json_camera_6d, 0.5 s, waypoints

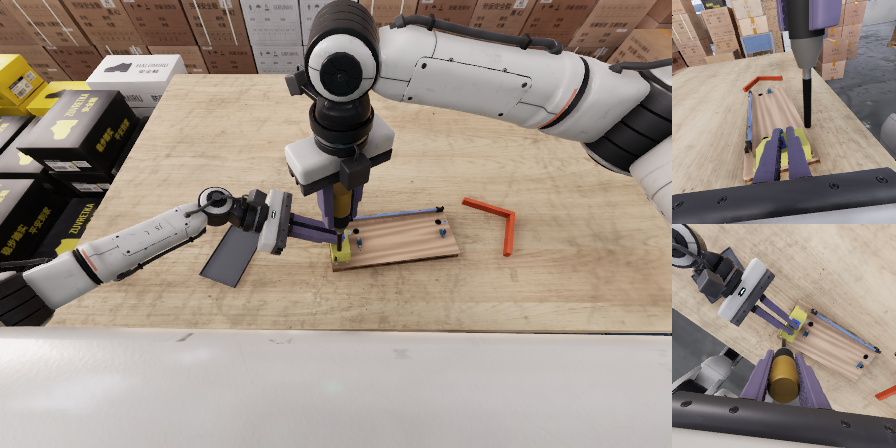R 6 -16 452, 0 51 86, 87 -42 25, 34. L 2 28 599, 91 23 35, -2 85 -52, 10. Base. Camera 602, 0 -52 -85
{"right": {"position": [0.006, -0.016, 0.452], "rotation": [-0.485, -0.750, 0.449, 0.874, -0.418, 0.247], "gripper": 0.034}, "left": {"position": [0.002, 0.028, 0.599], "rotation": [0.423, -0.463, -0.779, -0.019, 0.855, -0.518], "gripper": 0.010}, "base": [0.000, 0.000, 0.000]}

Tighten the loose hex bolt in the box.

{"right": {"position": [0.000, -0.003, 0.466], "rotation": [-0.482, -0.752, 0.449, 0.876, -0.410, 0.254], "gripper": 0.024}, "left": {"position": [0.002, 0.029, 0.602], "rotation": [0.433, -0.460, -0.775, -0.015, 0.856, -0.516], "gripper": 0.010}, "base": [0.000, 0.000, -0.001]}
